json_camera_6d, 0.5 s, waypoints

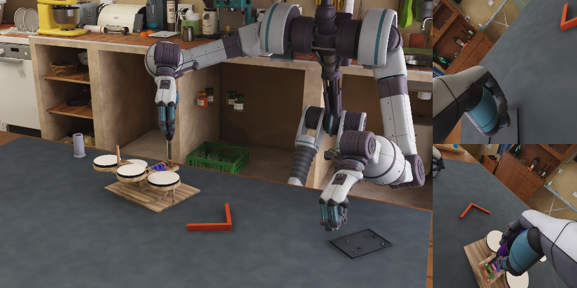R -157 -56 1699, 1 93 38, -10 38 -92, 25, tips 22 35 153, 33 80 154, 9 81 154. L 335 241 1416, 10 98 19, 64 -21 74, 0, tips 24 -50 133, 28 -66 135, 9 -54 84. Base. Camera 1547, 0 -93 -37
{"right": {"position": [-0.157, -0.056, 1.699], "rotation": [0.994, 0.032, -0.100, -0.105, 0.378, -0.920], "gripper": 0.025, "thumb": [0.022, 0.035, 0.153], "index": [0.033, 0.080, 0.154], "middle": [0.009, 0.081, 0.154]}, "left": {"position": [0.335, 0.241, 1.416], "rotation": [-0.759, -0.052, 0.649, 0.644, -0.206, 0.737], "gripper": 0.000, "thumb": [0.024, -0.050, 0.133], "index": [0.028, -0.066, 0.135], "middle": [0.009, -0.054, 0.084]}, "base": [0.000, 0.000, 0.000]}

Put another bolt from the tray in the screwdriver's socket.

{"right": {"position": [-0.157, -0.058, 1.698], "rotation": [0.994, 0.031, -0.101, -0.105, 0.377, -0.920], "gripper": 0.010, "thumb": [0.023, 0.060, 0.145], "index": [0.031, 0.069, 0.151], "middle": [0.009, 0.068, 0.148]}, "left": {"position": [0.286, 0.196, 1.420], "rotation": [-0.548, 0.150, 0.823, 0.819, -0.101, 0.564], "gripper": 0.000, "thumb": [0.024, -0.052, 0.132], "index": [0.028, -0.065, 0.135], "middle": [0.009, -0.054, 0.084]}, "base": [0.000, 0.000, 0.000]}
